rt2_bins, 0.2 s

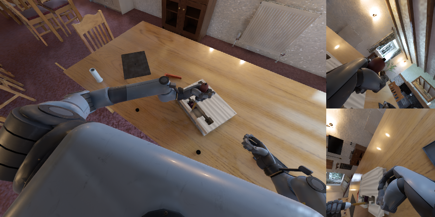R 360 -286 121, 35 94 1, 77 -29 -56, 0, tips 18 39 107, 24 50 109, 6 43 72, -13 41 64. L 440 -87 228, -35 -94 4, -94 35 -2, 0, tips 38 -60 104, 24 -37 70, 6 -36 69, -12 -33 63. Base. Head 21 62. Camera 110 23 648, 44 17 -88, 36 -93 0

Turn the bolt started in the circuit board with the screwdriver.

0 128 128 128 128 128 128 255 128 128 128 128 128 128 128 128 128 128 128 128 123 132 127 129 130 98 255 128 128 128 128 128 128 128 128 128 128 128 128 128 128 128 128 128
